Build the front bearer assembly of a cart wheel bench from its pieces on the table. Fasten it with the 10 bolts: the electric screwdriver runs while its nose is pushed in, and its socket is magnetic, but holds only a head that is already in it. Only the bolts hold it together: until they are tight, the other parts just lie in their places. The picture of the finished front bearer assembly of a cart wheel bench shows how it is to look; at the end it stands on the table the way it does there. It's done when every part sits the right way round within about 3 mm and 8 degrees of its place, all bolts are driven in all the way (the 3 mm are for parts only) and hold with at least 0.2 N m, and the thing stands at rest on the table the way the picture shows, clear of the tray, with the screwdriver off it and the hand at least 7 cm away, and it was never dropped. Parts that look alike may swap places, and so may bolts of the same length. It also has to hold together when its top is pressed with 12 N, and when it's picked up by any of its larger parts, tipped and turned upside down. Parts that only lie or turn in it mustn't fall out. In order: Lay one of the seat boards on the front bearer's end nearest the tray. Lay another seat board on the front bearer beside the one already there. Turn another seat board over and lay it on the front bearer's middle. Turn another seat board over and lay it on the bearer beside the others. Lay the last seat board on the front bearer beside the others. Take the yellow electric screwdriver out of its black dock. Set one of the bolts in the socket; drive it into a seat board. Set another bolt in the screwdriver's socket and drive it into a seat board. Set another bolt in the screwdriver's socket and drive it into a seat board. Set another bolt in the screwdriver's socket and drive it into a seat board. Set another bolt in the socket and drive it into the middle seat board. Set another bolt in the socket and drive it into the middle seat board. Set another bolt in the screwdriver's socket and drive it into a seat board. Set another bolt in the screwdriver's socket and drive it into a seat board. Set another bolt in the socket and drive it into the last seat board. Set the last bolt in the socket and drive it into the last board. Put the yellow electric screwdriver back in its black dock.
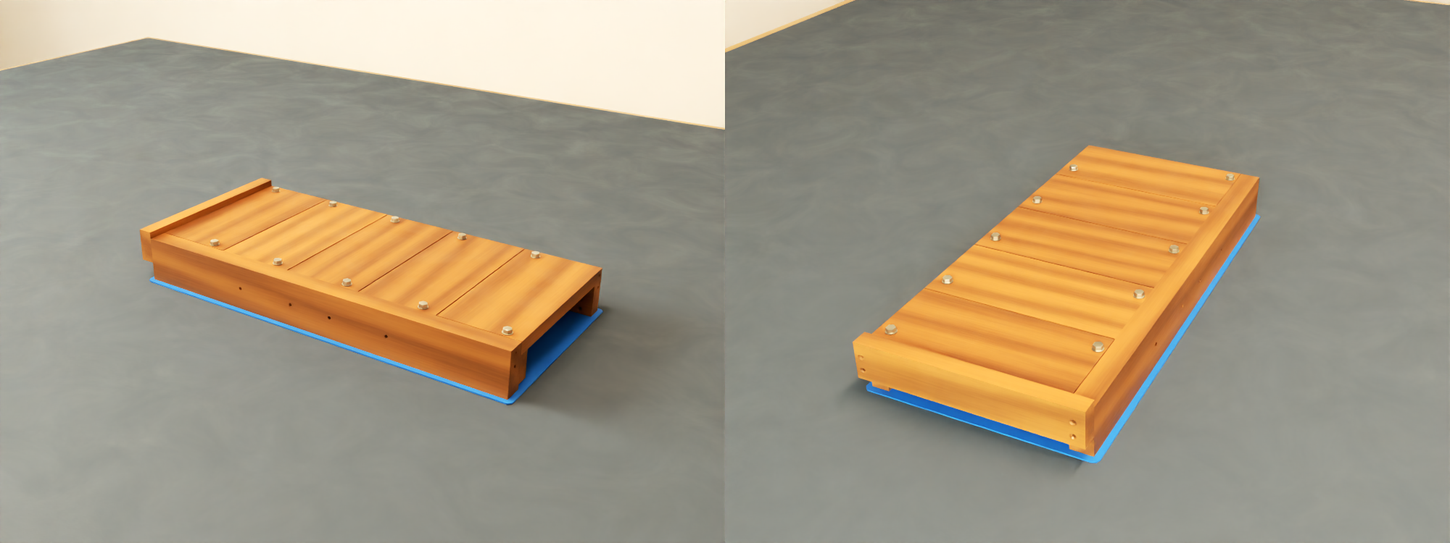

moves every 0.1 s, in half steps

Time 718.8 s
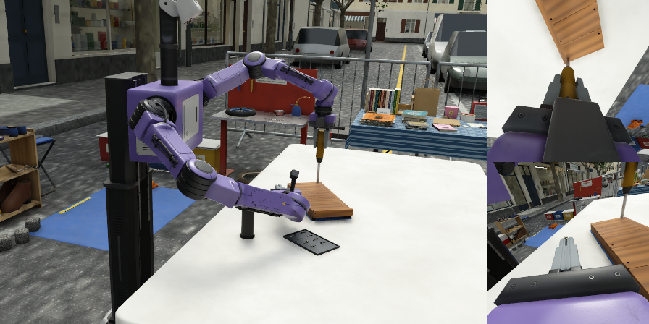C516 R532636640482508598598501518002e470602555 L576611698501600501407501536029e511539748

L500490500
L498478499
L496462499
L489444490
L477436474
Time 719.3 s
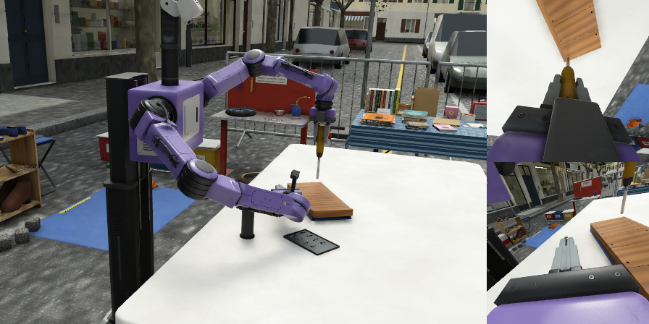C516 R532636640482508598598502518002e470602555 L576605698501600501407501536029e510536748

L461442451
L448450426
L437458410e488468467
L431460402
L427462400
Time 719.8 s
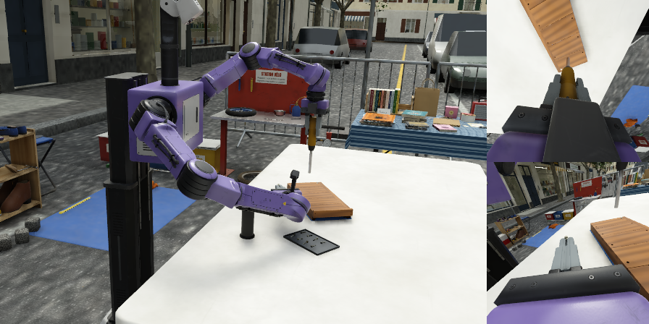C516 R532636640482508598598502518002e470602555 L564595681501600501407501536029e507529742

L426464400
L424466399
L424466399
L424468399e483476442
L422468398
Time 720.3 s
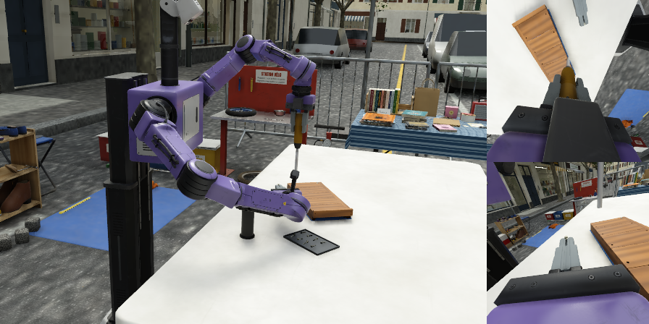C516 R532636640482508598598502518002e470602555 L548588659501600501407501536029e503522730

L423474401
L429482407
L440494419
L454508436
R500500500 L466516455
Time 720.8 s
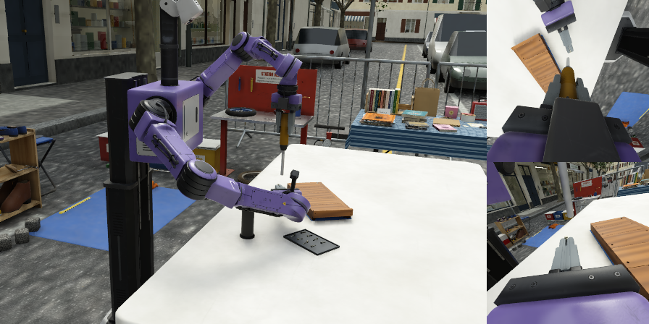C516 R532636640482508598598502518002e470602555 L535586642501600501407501536029e499519717

L479516474
L488512486
L494506494
hold
hold
hold
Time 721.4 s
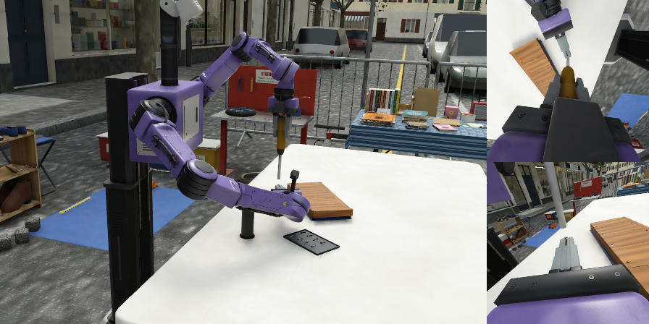C516 R532636640482508598598502518002e470602555 L532589639501600501407501536029e499519714

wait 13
L500500500
L500504500
L499512502
L499516502
L499518502e509508503
L499516502
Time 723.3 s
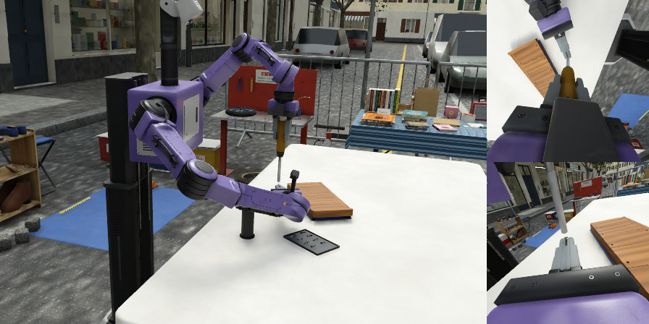C516 R532636640482508598598502518002e470602555 L533591639501600501407501536029e500520714

L499516502
L499512502
L499512502
L497510501
L499510502
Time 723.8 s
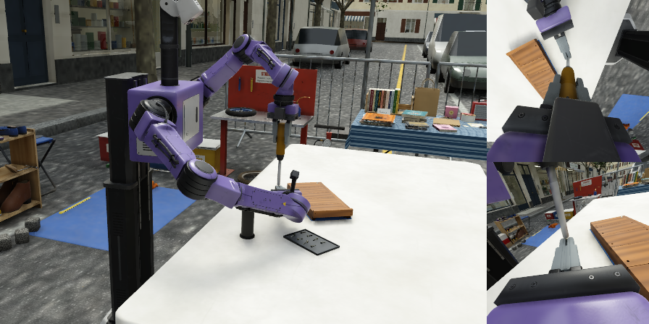C516 R532637640482509598598502518002e470602555 L533594639501600501407501536029e501521715

L500510500
hold
hold
hold
L498502499
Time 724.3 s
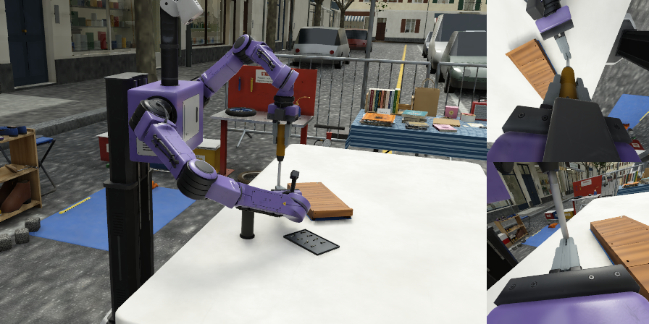C516 R532637640482509598598502518001e470602555 L533595639501600501407501536029e501521715

L497500501
L497496501
L500496500
hold
hold
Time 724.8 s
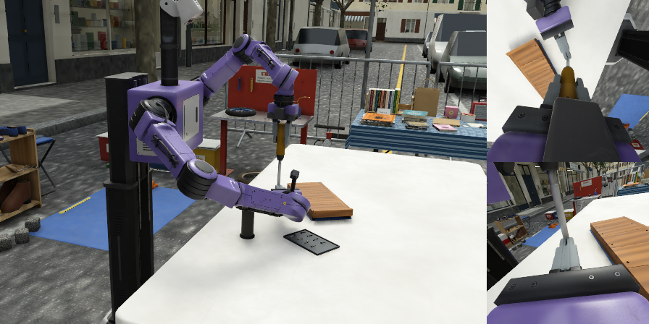C516 R532636640482508598598502518001e470602555 L533594639501600501407501536029e501521714

L500500500
hold
hold
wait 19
R500498500500500500514
R500498500500500500509
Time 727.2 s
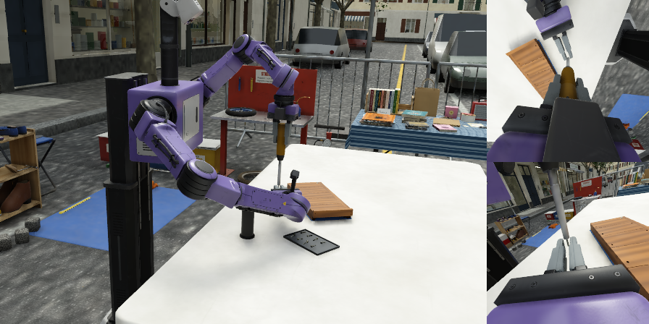C516 R532636640482508598598502518015e470602555 L533594639501600501407501536029e501521715

hold
hold
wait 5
R498500499 L497496501
R497498495 L497492501
R500498487 L499482504
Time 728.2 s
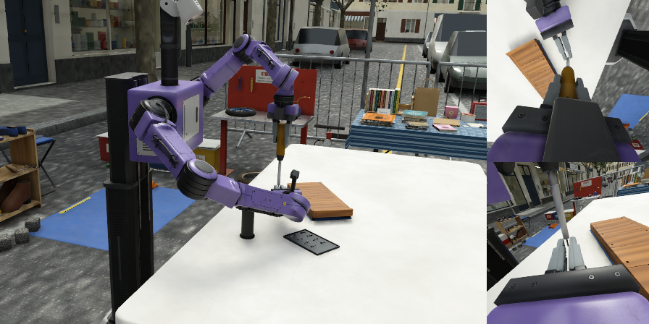C516 R532636639482508598598502518010e469602555 L533594639501600501407501536029e501521715

R504498474499500504500 L503476511
R511498461494502513500 L511472525
R516498453484506529500 L520478547
R521500450473512550500 L531492571
R523502451465518568500 L538504595
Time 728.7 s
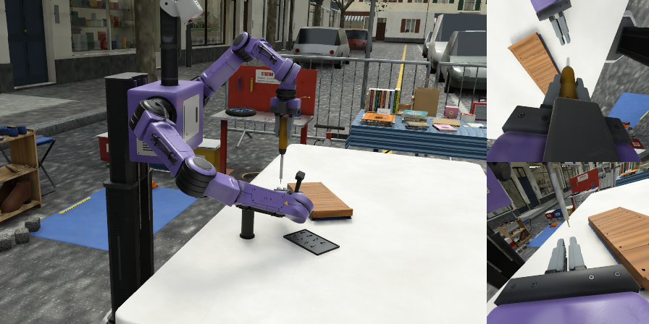C516 R535636631484513598598517514010e469599553 L535590646501600501407501536029e500519721

R526506454458524583500 L542514611e509508589
R530508455455530593500 L543516617
R531508456454538594500 L545520620
R531508456456544595500 L543522613
R530508455457550593500 L540524604
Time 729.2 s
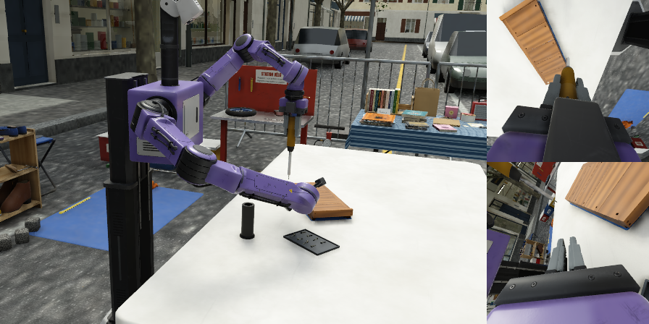C516 R541637621490536593565573479010e470589549 L545594670501600500407501536029e501522740

R530508455459554592500 L533526587
R530508455460560590500 L526532563
R530508455461564586500 L515534539e510520528
R528506452462568582500 L506530519
R528504452466574579500 L502520507
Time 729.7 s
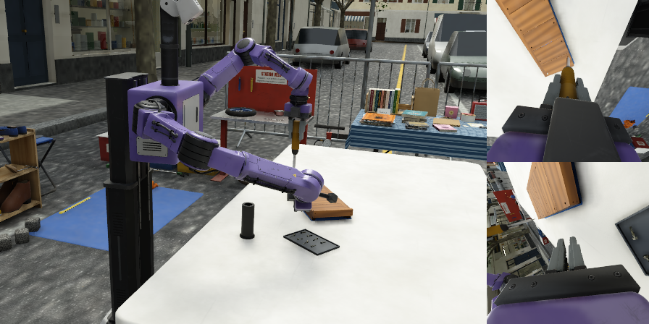C516 R547639612499558581493581442010e471579548 L550601683501600501407501536029e502526749

R529504451467578575500
R529504451468582572500 L498502499
R529506451471586568500
R531506451472590565500
R531506451474594561500
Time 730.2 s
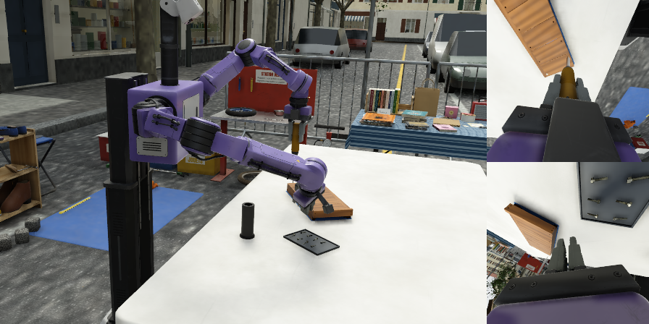C516 R553640601508577563423545454010e473569549 L550602683501600501407501536029e502526749

R533504452474598555500
R531502451476600549500
R531502451479602544500
R530500449481606540500
R530502447482608534500
